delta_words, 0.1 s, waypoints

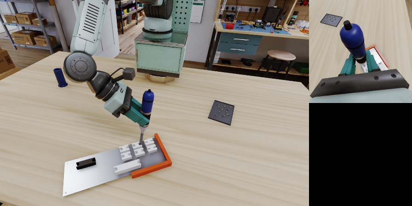R -24 343 372, 71 70 -1, 2 -4 -100, 32. Camera 1247, 2 61 79, 100 -3 0

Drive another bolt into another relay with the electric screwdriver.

R right 36 down 8 away 14 tipnear 6 tipleft 15 close 32
